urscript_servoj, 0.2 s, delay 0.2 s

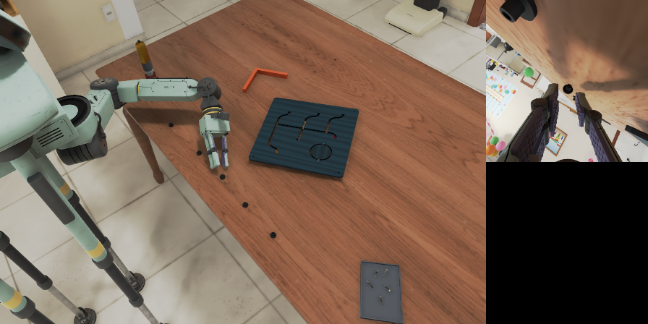R joints -68 71 96 114 -132 -75 -134, 549 -130 32, -44 -78 -45, 85 -20 -49, 24. Torso joints 596. Base. Camera 198 -920 1014, 31 57 -76, 80 -59 -11
servoj([-1.1856, 1.2447, 1.6677, 1.9983, -2.3102, -1.3152, -2.3350])
rq_move(205)
set_torso([0.596])
set_base([0.000, 0.000, 0.0000])

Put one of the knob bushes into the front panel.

servoj([-1.0467, 1.4878, 1.5870, 2.1136, -2.1719, -1.2980, -2.5128])
rq_move(206)
